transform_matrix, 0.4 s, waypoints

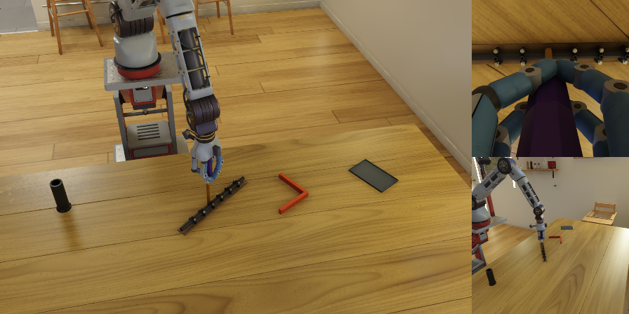R 737 164 143, 0 2 -100, -62 78 2, 0, tips 21 -1 143, 18 9 146, -18 5 144, -18 -6 145. Base. Camera 1806 4 1125, -74 17 -64, 22 98 1
matrix: -0.782 -0.623 -0.004 0.737 -0.623 0.782 0.024 0.164 -0.011 0.021 -1.000 0.143; gripper: 0.000; thumb: 0.021 -0.001 0.143; index: 0.018 0.009 0.146; middle: -0.018 0.005 0.144; ring: -0.018 -0.006 0.145
base: 0.000 0.000 0.000

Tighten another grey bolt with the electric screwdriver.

matrix: -0.783 -0.622 -0.006 0.737 -0.622 0.782 0.025 0.164 -0.011 0.024 -1.000 0.137; thumb: 0.018 0.017 0.132; index: 0.018 -0.027 0.122; middle: -0.018 -0.023 0.123; ring: -0.018 0.028 0.121
